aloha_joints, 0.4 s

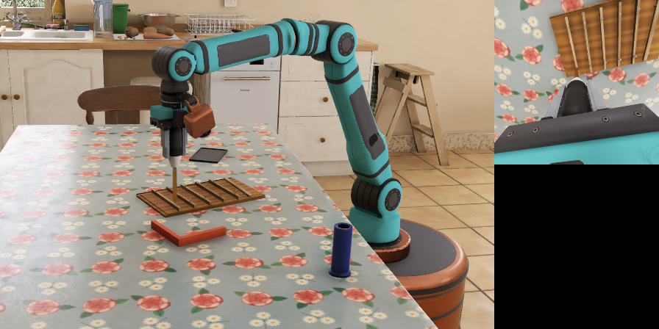R joints 3 23 74 0 83 -85, 883 -42 921, -1 1 -100, -99 13 1, 36. Base. Camera 1828 1266 1395, -64 -70 -30, -74 67 3
[0.051, 0.393, 1.299, 0.002, 1.446, -1.489, 0.33, 0.000, 0.000, 0.000]

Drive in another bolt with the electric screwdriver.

[0.050, 0.395, 1.313, 0.002, 1.432, -1.488, 0.24, 0.000, 0.000, 0.000]
